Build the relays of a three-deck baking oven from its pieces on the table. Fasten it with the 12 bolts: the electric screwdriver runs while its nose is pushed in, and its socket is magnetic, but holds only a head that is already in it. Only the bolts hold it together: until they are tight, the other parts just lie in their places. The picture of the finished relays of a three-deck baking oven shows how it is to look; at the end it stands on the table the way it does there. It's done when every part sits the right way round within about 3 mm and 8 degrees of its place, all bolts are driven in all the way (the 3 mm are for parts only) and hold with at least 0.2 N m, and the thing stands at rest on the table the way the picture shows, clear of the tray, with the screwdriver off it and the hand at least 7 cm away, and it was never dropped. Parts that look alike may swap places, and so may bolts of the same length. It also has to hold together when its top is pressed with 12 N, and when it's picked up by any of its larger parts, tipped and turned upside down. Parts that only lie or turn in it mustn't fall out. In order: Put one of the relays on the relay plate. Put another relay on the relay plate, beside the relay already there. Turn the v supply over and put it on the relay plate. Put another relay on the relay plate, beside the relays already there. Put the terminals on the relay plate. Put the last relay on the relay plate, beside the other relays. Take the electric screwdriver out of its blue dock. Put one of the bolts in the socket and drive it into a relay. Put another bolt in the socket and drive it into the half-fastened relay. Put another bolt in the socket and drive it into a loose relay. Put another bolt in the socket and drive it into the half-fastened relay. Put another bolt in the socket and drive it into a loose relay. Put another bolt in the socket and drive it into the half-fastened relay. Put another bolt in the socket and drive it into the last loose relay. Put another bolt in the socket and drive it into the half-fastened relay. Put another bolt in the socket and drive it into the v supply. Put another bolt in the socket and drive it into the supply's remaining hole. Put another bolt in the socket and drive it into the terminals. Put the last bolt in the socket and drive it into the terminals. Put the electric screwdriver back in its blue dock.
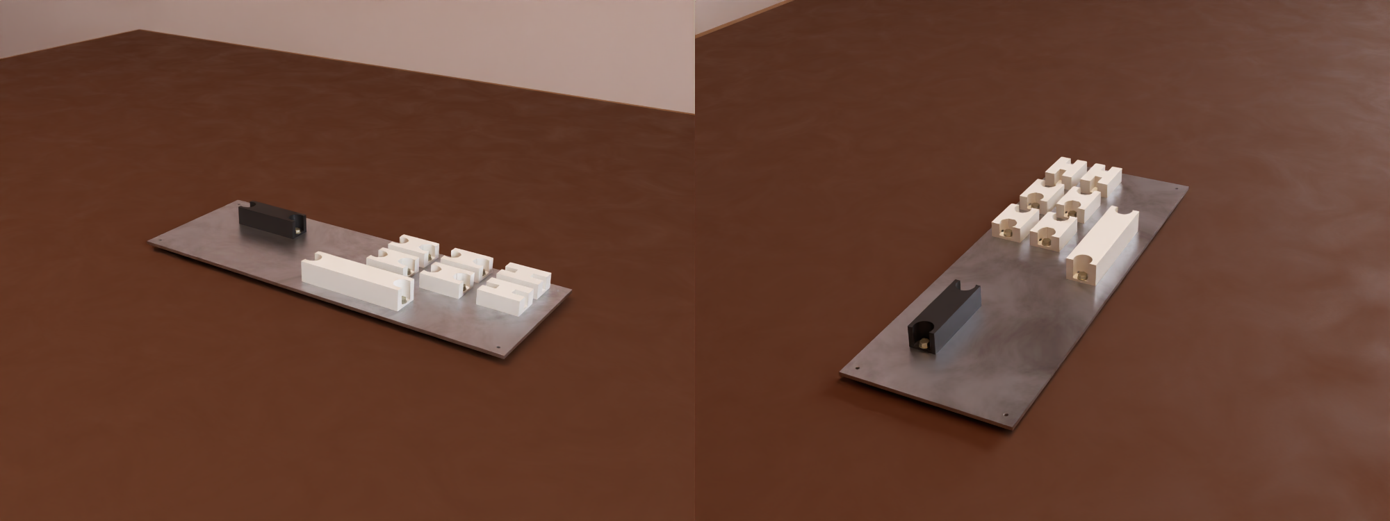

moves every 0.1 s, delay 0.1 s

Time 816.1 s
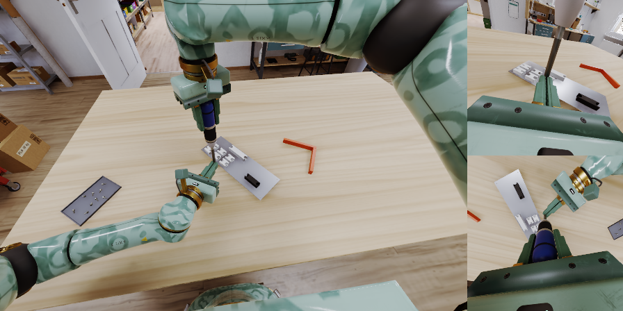C551 R480569332500600500420500440033e549514311 L480611332535520592594500465016e395591256

L500499499500500500500
L500499499
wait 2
R500498499
R500496499
R500494501
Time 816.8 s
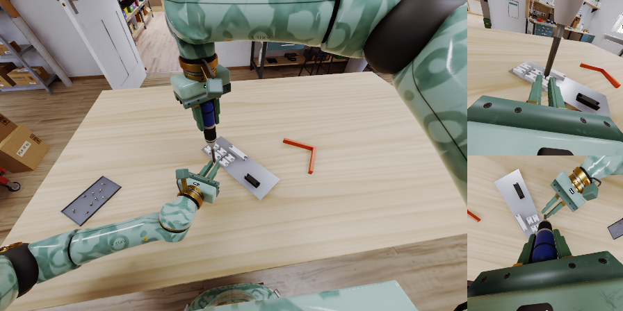C551 R480569332500600500420500440033e549513310 L480611333535520592594500465013e395591256

R503491505
R505491508
R505493509
R503496507
hold
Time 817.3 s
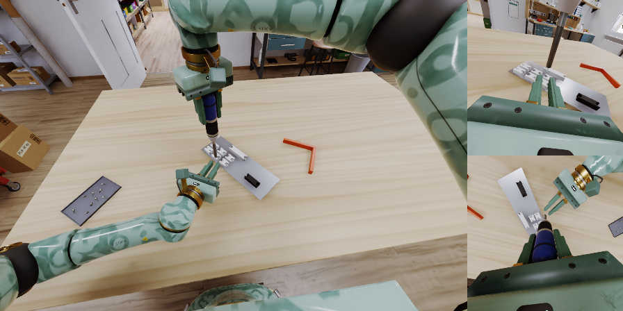C551 R482566336500600500420500440033e549513310 L480611333535520592594500465013e394591256

hold
hold
hold
hold
hold
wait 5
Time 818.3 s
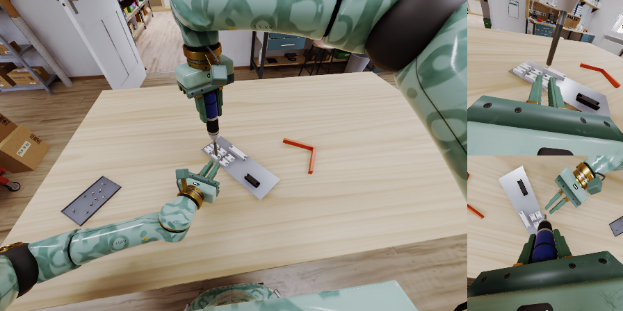C551 R482566336500600500420500440033e549513310 L480611333535520592594500465013e395591256

hold
hold
hold
hold
hold
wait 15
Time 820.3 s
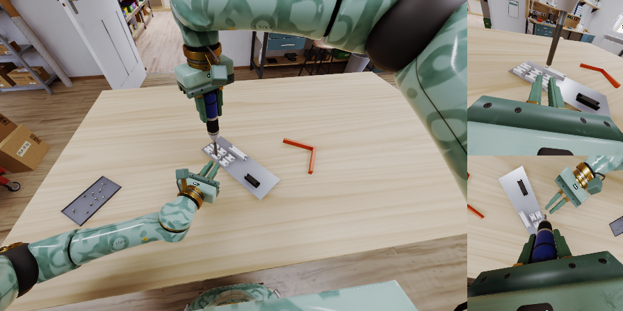C551 R482566336500600500420500440033e549513310 L480611333535520592594500465013e395591256

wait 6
L499499499
L498498496
R500499500500499500500 L496498493499499500497
R501500503500497500500 L489499491496496501506
R502501508500494500500 L481500490493493502514
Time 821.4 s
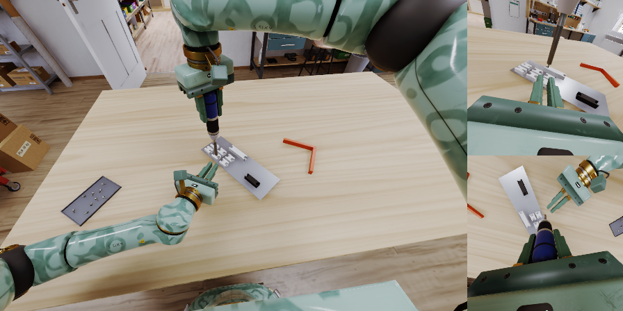C551 R482566337500600500421500438033e549513311 L478611330532522592594499467009e393591254

R505507515500488500500 L471501493488487504500
R507514521501482500500 L462503496483481505486
R509521525501479500500 L453505500477477504500
R510525526500478500500 L447506501472473502500
R508523523500482500500 L444506500470471499500
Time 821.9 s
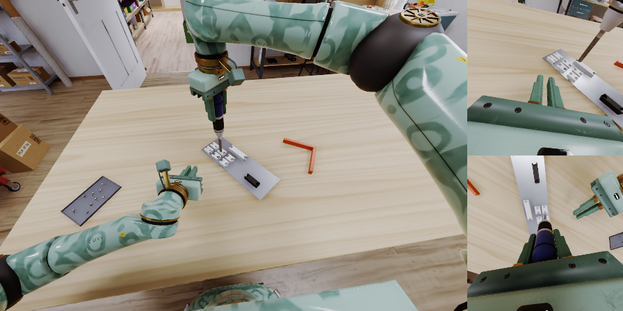C551 R485575348501600500445500417033e549524313 L456613328499555584600499502010e392592251

R505518518501487500500 L444507498470470496500
R502511511501493500500 L445507498470469493500
R499505504500497500500 L448507499471469490500
L449505499472469487500e510498517
L449503498474469484500e485477521
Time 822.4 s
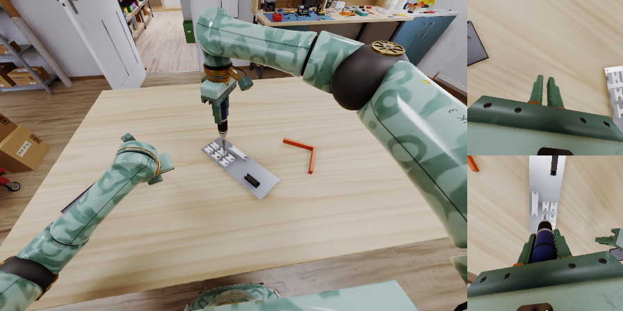C551 R486582354501600500456500410033e546530313 L428616328478591536584499554010e399595255

L453502498479468483500e468464518
L458500497483465483500
L467500495489463485500
L475498493494460488500
L482498490497458493500
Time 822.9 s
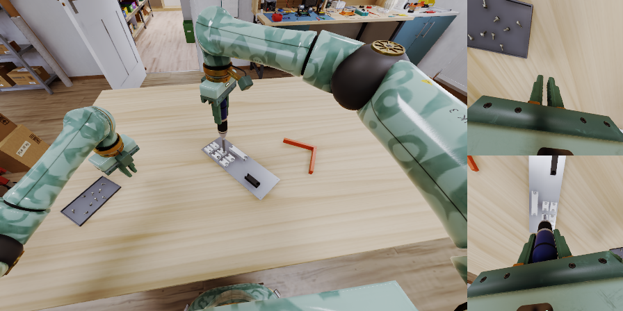C551 R486581354501600500456501410033e547529313 L409617326495600502540500592010e388582260

L487499489499457497500e486492489
L491500488500455499500
L492500488500454500500
L493500487500455500500e488492488
L493499487500455500500
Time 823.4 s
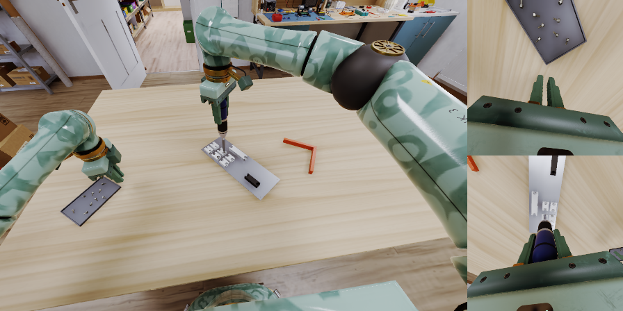C551 R486581354501600500456500410033e547529313 L403617320500600499460500592010e379577254

L492499487500454500500
L491499487500454500500
L492500486500454500500e489492486
L492500486500455499500
L492499487500455499500
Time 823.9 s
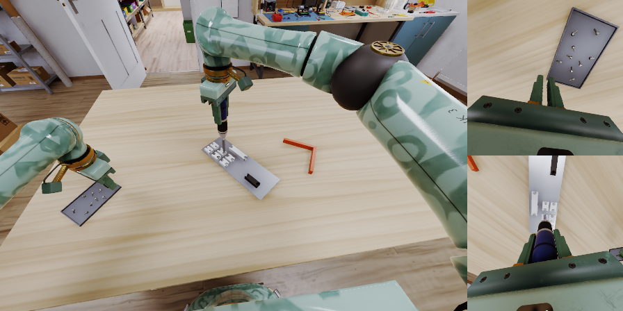C551 R486581354501600500456500410033e547530313 L398617312500600500402500522010e372571246

L491499487500455500500
L492499487500455500500
L492499488500454500500e492492488
L492500488500454500500
L492501487500454500500
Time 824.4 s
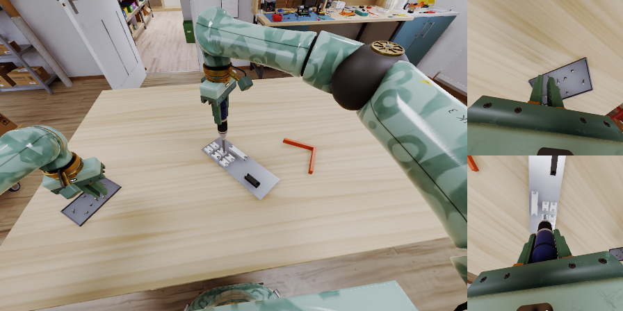C551 R486581354501600500456500410033e547529313 L394617306500600500420500441010e367565239

L492500488500455500500
L492499488500455499500
L492499488500455499500
L492500488500455500500
L489501489500458500500
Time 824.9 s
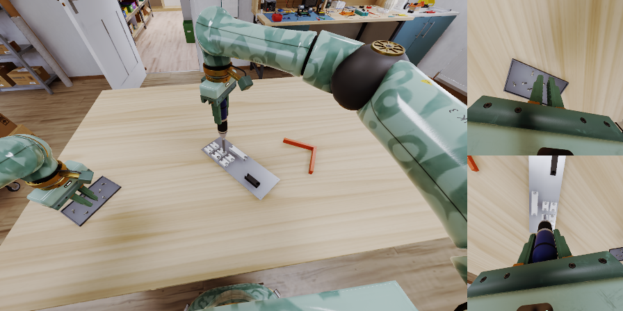C551 R486581354501600500456500410033e547529313 L389617300500600500491500400010e363558232

L486503490500463500500
L482505490500471500500
L480507491500479500500
L481508492500487500500
L484508493500494500500
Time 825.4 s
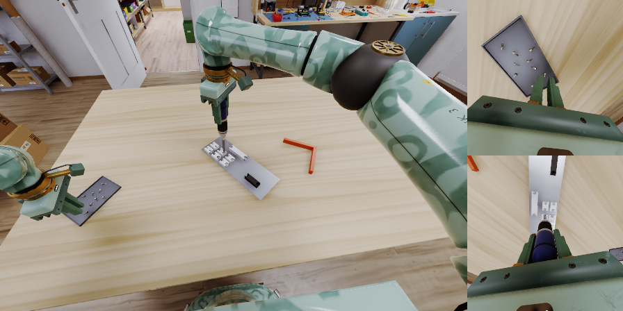C551 R486581354501600500456500410033e547529313 L381620296500600500538500407010e361553227

L489506495500498500500
L494503497
hold
L499500499
hold
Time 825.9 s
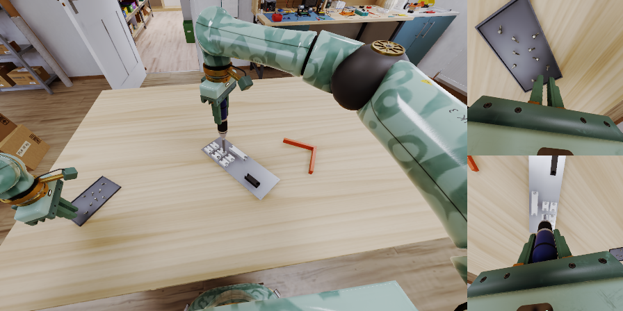C551 R486581354501600500456501410033e547529313 L377623294500600500541500409010e361552225

hold
hold
hold
hold
hold
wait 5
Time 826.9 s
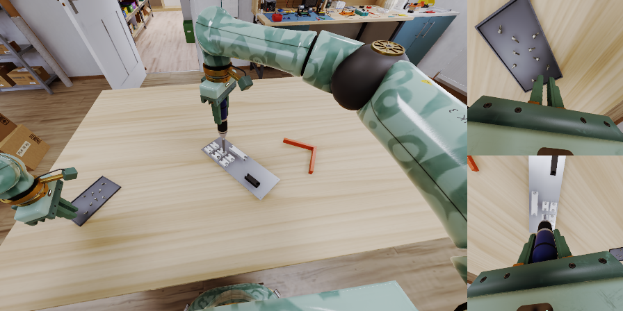C551 R486581354501600500456501410033e547529313 L377623294500600500541500409010e361552225

hold
hold
hold
hold
hold
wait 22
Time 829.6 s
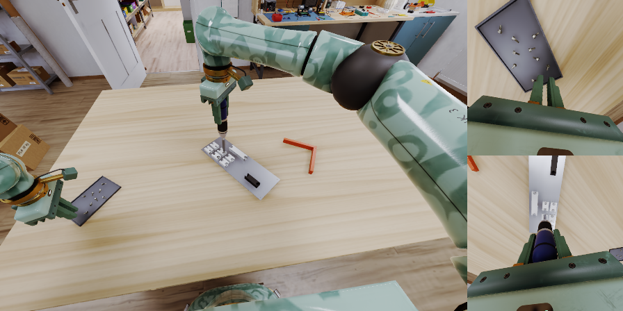C551 R486581354501600500456501410033e547529313 L377623294500600500541500409010e361552225

hold
hold
hold
hold
hold
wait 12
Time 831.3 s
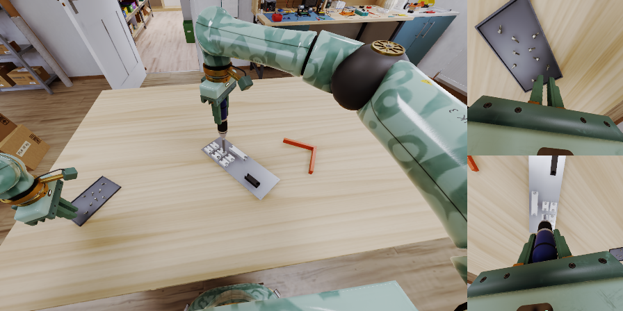C551 R486581354501600500456501410033e547529313 L377623294500600500541500409010e361552225

hold
hold
hold
hold
hold
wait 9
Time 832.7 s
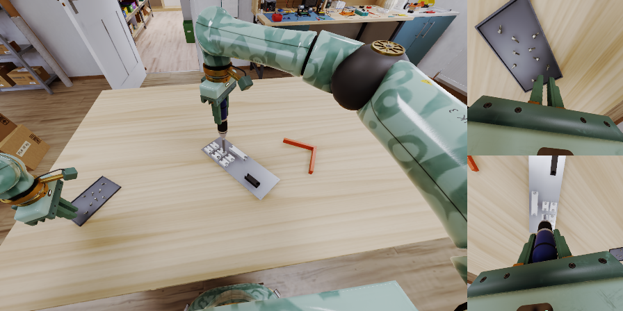C551 R486581354501600500456501410033e547529313 L377623294500600500541500409010e361552225

hold
hold
hold
hold
hold
R500499500 L501499500
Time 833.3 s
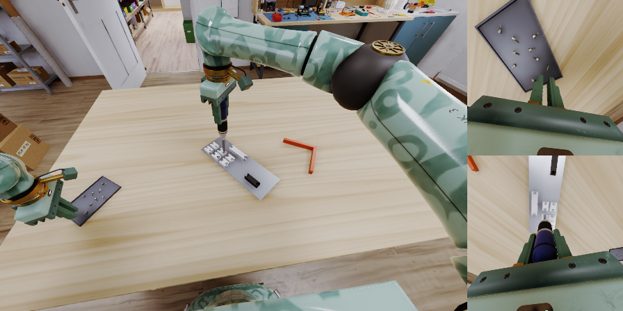C551 R486581354501600500456501410033e547529313 L377623294500600500541500409010e361552225

R500500500 L502499500
R500502500 L504500501500499500500
R500503501 L507502502500498500500
R500504501 L507505502500498500500
R500504500 L506507501
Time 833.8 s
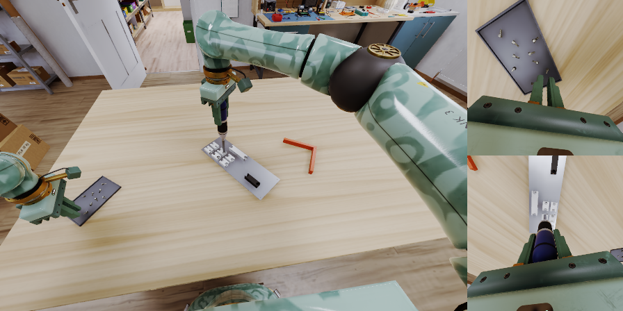C551 R486583354501600500456500410033e546530313 L379624295500600500542500409010e361553226

R500504499 L503508500500499500500
R501502499 L501507499
R501501500 L500505499
R500500500
R499500499 L501500499500500500490
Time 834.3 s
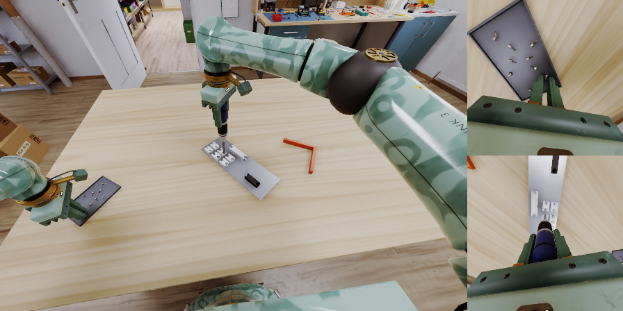C551 R486585355501600500456500410033e546532313 L380627295500600500544500410010e362555227

hold
R499501498
R500500498 L500499500
R501500499
R502500500
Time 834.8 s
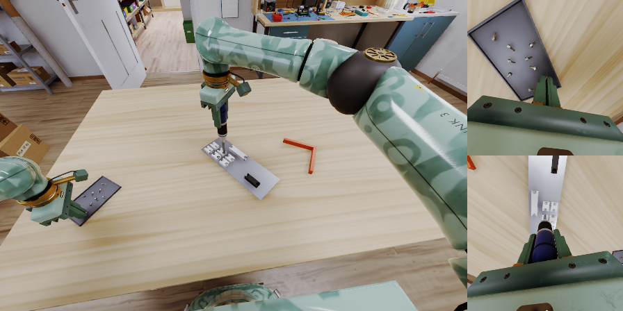C551 R486585354501600501456501410033e546532313 L380627295500600500544500410002e362555227

L500497500501501500500
R500500500 L501495501501502500500
R499501500 L503492502500507501500
L507489504501513501500
R500502499 L512487507501522501500
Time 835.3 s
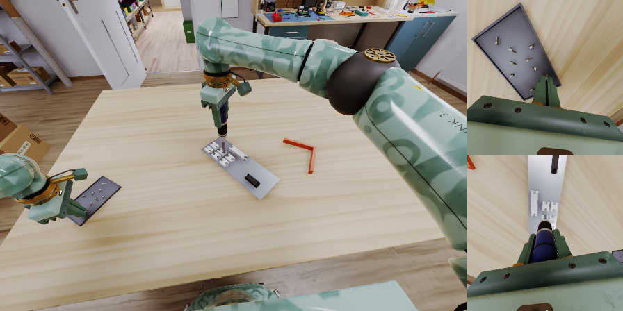C551 R486585354501600500456501410033e546532313 L381624296500600501534501406002e362555227

R500503499 L516487510502530501500
L519488514502537501500
R500502501 L522489516502542502500e507516514
L524491517503544503500
R499502500 L526496517504545504500
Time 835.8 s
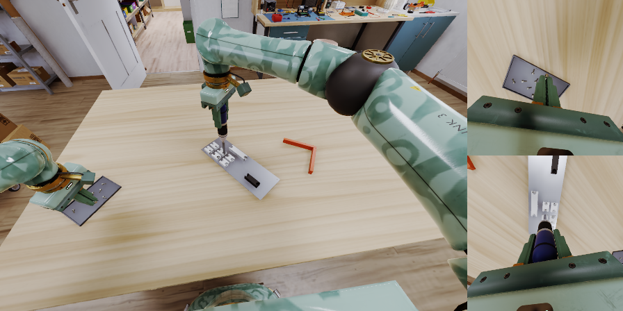C551 R486586355501600500456500410033e545532313 L392618304499600506465505406002e364561234

R498502499 L527499518504545504500
R499502499 L527499519504545504500
R501502500 L528499519504545504500
L529499518504545505500
R501501501 L529498517504545506500
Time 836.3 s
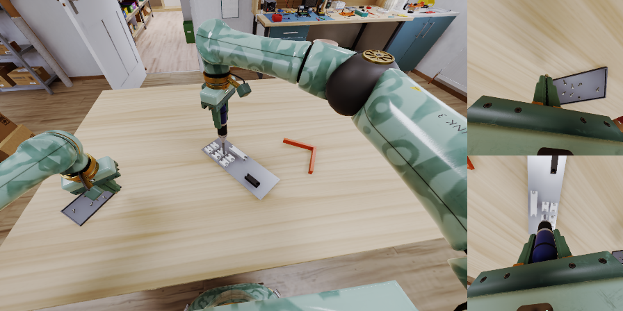C551 R486586354501600500456500410033e546532314 L407618313499599514407504464002e370570244

L530497516504545508500e516516519
L532498515505544508500
R500500501 L534499515505544508500
L534500515506545509500
L534500515506544509500
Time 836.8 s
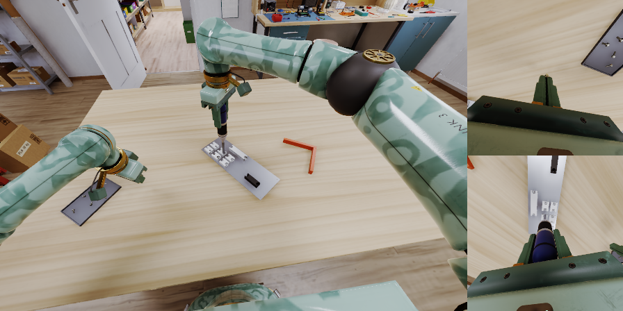C551 R486585354501600500456500410033e545532313 L424617322500597523411489545002e379577254

L535499513506544509500
L535498511506543510500e520511516
L535499511506542512500
L535500512507540513500
L536500512508539512500
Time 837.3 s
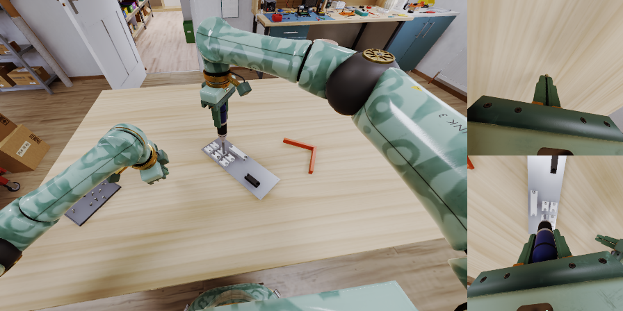C551 R486585354501600500456500410033e546532313 L442617329502595532473469591002e390582263

L537499511509539511500
L536499511510538511500
L535499510509536512500
L534499509509535513500
L533499508509534514500
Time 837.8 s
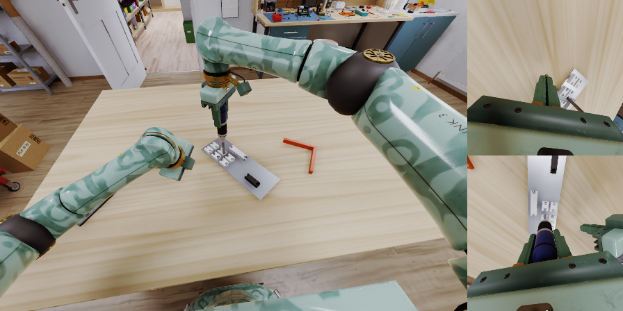C551 R486585354501600500456500410033e546532313 L460617334507590543538458582002e398584269

L533498507510533514500
L534498506511533514500
L534498506512533515500
L535498506512533516500
L535497506513533517500
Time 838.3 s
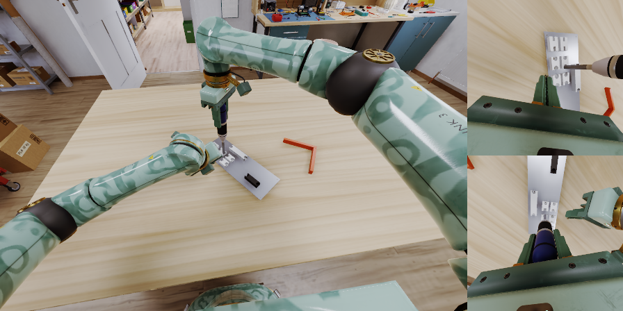C551 R486585354501600500456500410033e546532313 L480616339513583554590467528002e408581277

L534499505514533518500
L532502504514531517500
L529504503514527514500
L524505502512521510500
L516507500508514506500
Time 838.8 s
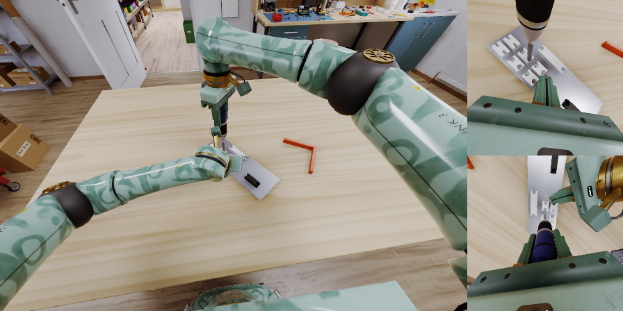C551 R486585354501600500456500410033e545532313 L495617341521574564597493476002e414578282

L509506500505509504500
L504504499
L502502499501501500500
hold
hold
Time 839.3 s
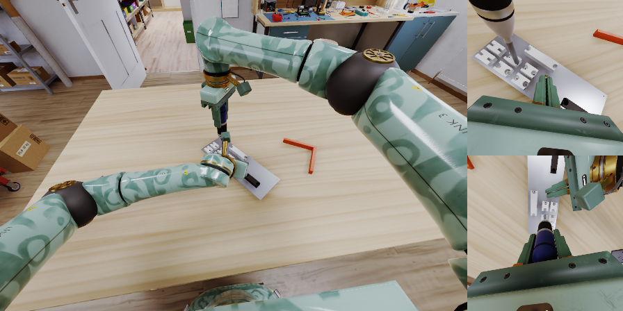C551 R486585354501600500456500410033e546532313 L499619341525571566594500465002e416578283

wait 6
R501499500
R501495500
R501492500
R500488500
R499487499
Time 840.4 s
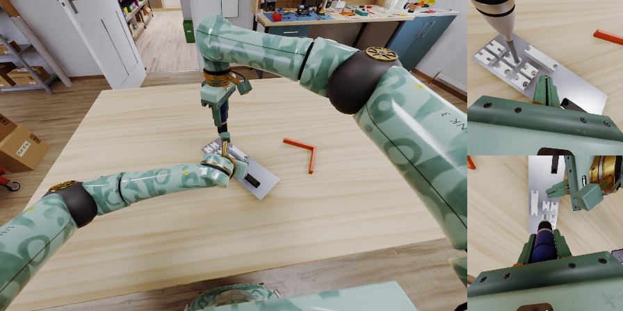C551 R486584354501600500456500410033e546531313 L499620341525571566594500465002e416578282

R499491500
hold
R500498499
L500499499
hold
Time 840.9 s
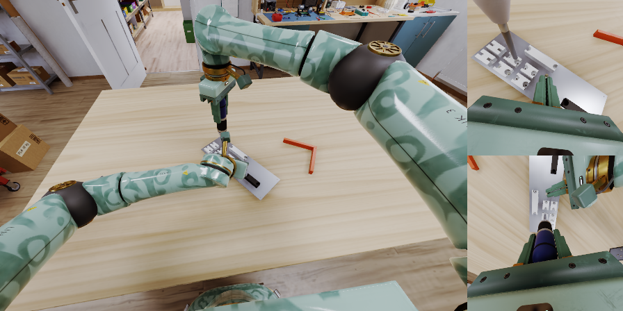C551 R486581354501600500456501410033e545529313 L499620341525571566594500465002e416578283

hold
hold
hold
hold
hold
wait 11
